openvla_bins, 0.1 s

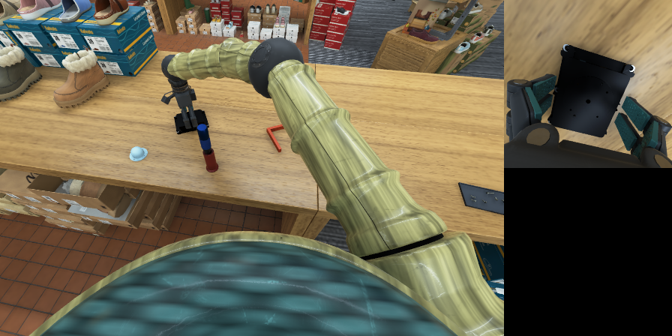R -279 -224 938, 0 59 81, -32 -76 56, 105. Base. Camera 655, 0 -59 -81

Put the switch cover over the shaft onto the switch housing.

128 128 128 128 128 128 158 128 128 128
